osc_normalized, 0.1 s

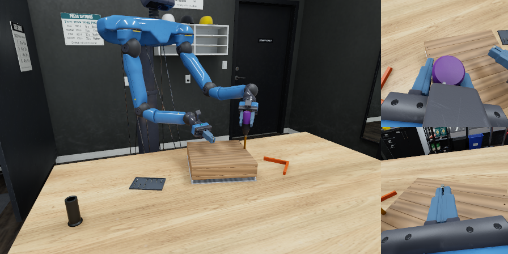R 632 -142 926, 93 -25 -26, -25 -97 0, 2. L 726 11 996, 33 -70 -63, -91 -42 -1, 41. Base. Camera 1286 -963 1317, -67 68 -30, 72 70 -1

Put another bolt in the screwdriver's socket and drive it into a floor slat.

[0.000, 0.000, 0.000, 0.000, 0.000, 0.000, 0.93, 0.000, -0.003, 0.020, 0.000, 0.000, 0.000, 0.34, 0.000, 0.000, 0.000]
